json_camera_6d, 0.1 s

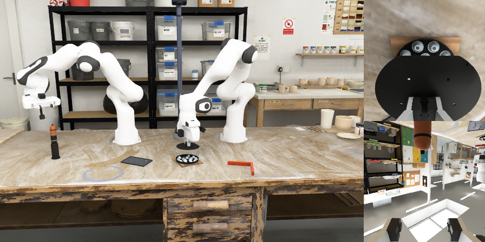R -778 -84 1737, 65 37 -66, 74 -15 65, 55. L 31 122 1661, 0 97 23, 44 21 -87, 7. Camera 618, 0 -97 -24
{"right": {"position": [-0.778, -0.084, 1.737], "rotation": [-0.140, 0.916, 0.376, 0.744, -0.153, 0.651], "gripper": 0.055}, "left": {"position": [0.031, 0.122, 1.661], "rotation": [0.899, -0.106, 0.426, 0.439, 0.209, -0.874], "gripper": 0.007}}

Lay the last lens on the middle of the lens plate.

{"right": {"position": [-0.783, -0.035, 1.754], "rotation": [-0.132, 0.913, 0.387, 0.762, -0.156, 0.628], "gripper": 0.055}, "left": {"position": [0.029, 0.134, 1.665], "rotation": [0.906, -0.102, 0.410, 0.422, 0.210, -0.882], "gripper": 0.000}}
